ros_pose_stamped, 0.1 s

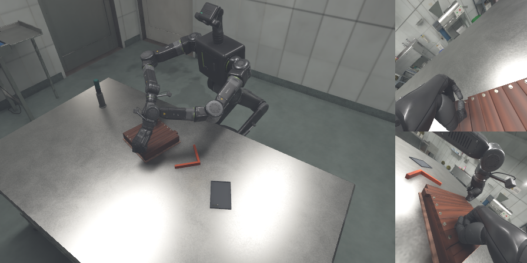R 572 75 36, 22 28 -93, 60 71 36, 0, tips 34 68 98, 21 43 63, 5 40 64, -10 38 59, -22 37 55. L 721 224 49, 0 0 -100, -94 -34 0, 0, tips 17 -37 106, 19 -53 108, 7 -44 68, -10 -41 60, -21 -40 55. Base. Camera 1043 1152 1059, -43 -59 -68, -81 59 1
right_pose: {position: {x: 0.5718, y: 0.0747, z: 0.0362}, orientation: {x: 0.336, y: 0.924, z: 0.173, w: 0.055}}
right_gripper: {position: 0.0000}
right_thumb: {thumb_x: 0.0339, thumb_y: 0.0678, thumb_z: 0.0981}
right_index: {index_x: 0.0207, index_y: 0.0426, index_z: 0.0633}
right_middle: {middle_x: 0.0050, middle_y: 0.0401, middle_z: 0.0641}
right_ring: {ring_x: -0.0101, ring_y: 0.0378, ring_z: 0.0588}
right_little: {little_x: -0.0219, little_y: 0.0375, little_z: 0.0546}
left_pose: {position: {x: 0.7207, y: 0.2240, z: 0.0494}, orientation: {x: -0.817, y: 0.576, z: 0.000, w: 0.000}}
left_gripper: {position: 0.0000}
left_thumb: {thumb_x: 0.0166, thumb_y: -0.0367, thumb_z: 0.1060}
left_index: {index_x: 0.0189, index_y: -0.0531, index_z: 0.1078}
left_middle: {middle_x: 0.0066, middle_y: -0.0437, middle_z: 0.0678}
left_ring: {ring_x: -0.0097, ring_y: -0.0412, ring_z: 0.0602}
left_little: {little_x: -0.0215, little_y: -0.0402, little_z: 0.0548}
base: {forward: 0.0000, left: 0.0000, turn_left: 0.000}

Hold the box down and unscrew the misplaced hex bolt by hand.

right_pose: {position: {x: 0.5714, y: 0.0718, z: 0.0178}, orientation: {x: 0.337, y: 0.925, z: 0.163, w: 0.059}}
right_thumb: {thumb_x: 0.0329, thumb_y: 0.0548, thumb_z: 0.1081}
right_index: {index_x: 0.0208, index_y: 0.0419, index_z: 0.0638}
right_middle: {middle_x: 0.0050, middle_y: 0.0401, middle_z: 0.0640}
right_ring: {ring_x: -0.0102, ring_y: 0.0378, ring_z: 0.0593}
right_little: {little_x: -0.0216, little_y: 0.0374, little_z: 0.0545}
left_pose: {position: {x: 0.7216, y: 0.2229, z: 0.0491}, orientation: {x: -0.862, y: 0.507, z: 0.001, w: 0.000}}
left_thumb: {thumb_x: 0.0176, thumb_y: -0.0407, thumb_z: 0.1045}
left_index: {index_x: 0.0199, index_y: -0.0497, index_z: 0.1058}
left_middle: {middle_x: 0.0065, middle_y: -0.0443, middle_z: 0.0681}
left_ring: {ring_x: -0.0097, ring_y: -0.0413, ring_z: 0.0599}
left_little: {little_x: -0.0213, little_y: -0.0403, little_z: 0.0548}
